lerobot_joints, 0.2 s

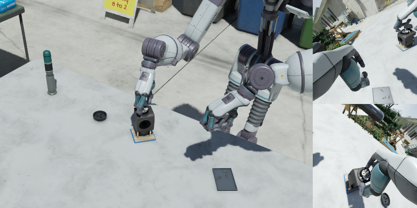R joints 28 12 -21 105 20 -82 1, 661 -62 145, 0 0 -100, 90 43 0, 40, tips 22 17 145, 22 101 147, 8 54 92. L joints 91 70 -101 116 56 -44 40, 621 298 246, 0 0 -100, -94 34 0, 8, tips 24 -38 133, 26 -78 135, 9 -55 93. Torso joints 564. Base. Camera 1482 913 1112, -54 -59 -60, -76 64 5
{"right_j1.pos": 27.8, "right_j2.pos": 12.0, "right_j3.pos": -20.7, "right_j4.pos": 105.2, "right_j5.pos": 19.7, "right_j6.pos": -81.8, "right_j7.pos": 1.1, "right_grip.pos": 34, "right_thumb_x.pos": 21.9, "right_thumb_y.pos": 16.7, "right_thumb_z.pos": 144.8, "right_index_x.pos": 22.0, "right_index_y.pos": 100.7, "right_index_z.pos": 146.9, "right_middle_x.pos": 8.4, "right_middle_y.pos": 54.2, "right_middle_z.pos": 92.4, "left_j1.pos": 91.2, "left_j2.pos": 69.5, "left_j3.pos": -101.1, "left_j4.pos": 115.6, "left_j5.pos": 56.4, "left_j6.pos": -43.9, "left_j7.pos": 40.1, "left_grip.pos": 7, "left_thumb_x.pos": 23.9, "left_thumb_y.pos": -38.1, "left_thumb_z.pos": 133.1, "left_index_x.pos": 26.3, "left_index_y.pos": -78.3, "left_index_z.pos": 135.3, "left_middle_x.pos": 8.6, "left_middle_y.pos": -54.6, "left_middle_z.pos": 93.3, "t1.pos": 563.7, "forward.pos": 0.0, "left.pos": 0.0, "turn_left.pos": 0.0}

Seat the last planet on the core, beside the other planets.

{"right_j1.pos": 27.5, "right_j2.pos": 12.2, "right_j3.pos": -20.5, "right_j4.pos": 105.6, "right_j5.pos": 19.9, "right_j6.pos": -81.9, "right_j7.pos": 1.0, "right_grip.pos": 34, "right_thumb_x.pos": 21.8, "right_thumb_y.pos": 16.5, "right_thumb_z.pos": 144.8, "right_index_x.pos": 22.1, "right_index_y.pos": 99.4, "right_index_z.pos": 146.8, "right_middle_x.pos": 8.4, "right_middle_y.pos": 54.1, "right_middle_z.pos": 92.0, "left_j1.pos": 91.2, "left_j2.pos": 69.5, "left_j3.pos": -101.1, "left_j4.pos": 115.6, "left_j5.pos": 56.4, "left_j6.pos": -44.0, "left_j7.pos": 40.1, "left_grip.pos": 6, "left_thumb_x.pos": 24.0, "left_thumb_y.pos": -37.8, "left_thumb_z.pos": 133.1, "left_index_x.pos": 26.0, "left_index_y.pos": -78.8, "left_index_z.pos": 135.2, "left_middle_x.pos": 8.9, "left_middle_y.pos": -54.2, "left_middle_z.pos": 93.0, "t1.pos": 563.6, "forward.pos": 0.0, "left.pos": 0.0, "turn_left.pos": 0.0}
